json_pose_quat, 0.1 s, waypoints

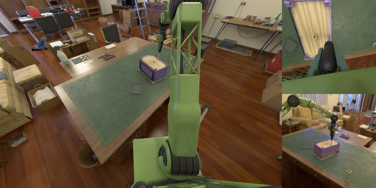R 993 -99 286, 1 0 -100, 67 -74 0, 30. Base. Head -5 50. Camera 16 188 737, 64 -6 -77, -9 -100 0
{"arm": {"position": [0.993, -0.099, 0.286], "rotation": [0.000, 0.934, 0.358, 0.003], "gripper": 0.030}, "base": [0.000, 0.000, 0.000], "head": [-0.088, 0.874]}

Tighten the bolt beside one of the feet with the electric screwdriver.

{"arm": {"position": [0.993, -0.099, 0.281], "rotation": [-0.001, 0.936, 0.353, 0.001], "gripper": 0.021}, "head": [-0.099, 0.874]}
